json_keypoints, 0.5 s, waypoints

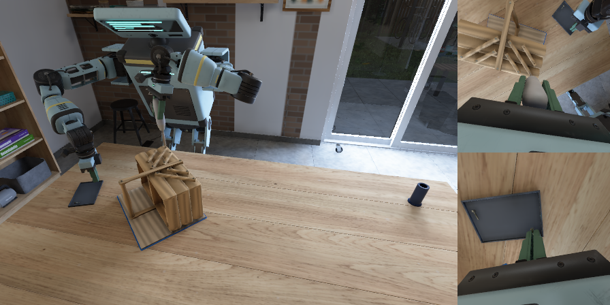R 515 -177 795, 0 0 -100, -88 -47 0, 2. L 430 123 1087, 18 -16 -97, -65 -76 1, 33. Base. Camera 1211 565 1468, -82 -18 -54, -21 98 0
{"right": {"points": [514.4, -177.0, 915.0, 524.4, -171.3, 795.0, 504.9, -181.7, 795.0]}, "left": {"points": [408.5, 142.6, 1202.9, 412.9, 102.8, 1086.7, 447.5, 143.2, 1086.4]}, "base": [0.0, 0.0, 0.000]}

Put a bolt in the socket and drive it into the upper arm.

{"right": {"points": [514.4, -175.4, 929.1, 526.8, -171.7, 809.1, 503.0, -178.2, 809.0]}, "left": {"points": [426.7, 110.5, 1233.5, 441.8, 83.3, 1117.1, 454.9, 98.6, 1117.0]}, "base": [0.0, 0.1, 0.000]}
